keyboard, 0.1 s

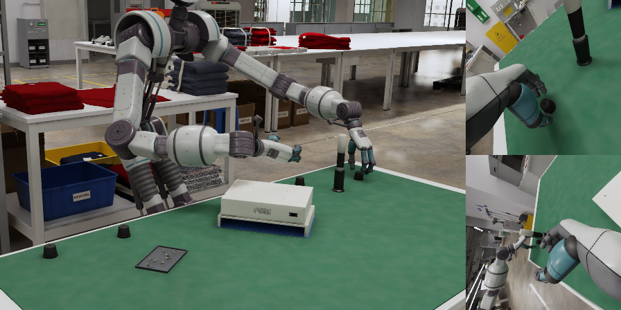R 211 506 2056, 29 0 96, 84 47 -25, 56, tips 21 20 153, 33 96 154, 9 96 155. L 547 667 2316, 0 100 0, -47 0 88, 56, tips 21 -20 153, 34 -96 154, 9 -97 154. Base. Camera 715, 1 26 97, 100 -3 0

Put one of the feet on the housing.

L> f3 x11 thumb 0 -1 0 index 0 1 0 middle 0 1 0
